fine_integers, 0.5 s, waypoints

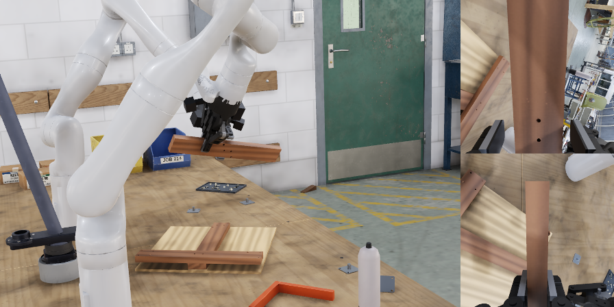R 374 -9 283, -26 48 -83, 0 87 50, 14. L 428 27 263, -1 -87 -49, 25 -48 84, 62. Camera -75 -1509 584, 31 93 -21, 94 -33 -5
37359,-896,28308,938,-27836,-7481,1415,42817,2698,26274,20718,2632,-1612,6213

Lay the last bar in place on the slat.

37365,-890,28337,948,-27850,-7498,14,42939,2389,26015,20715,2661,-1561,2211
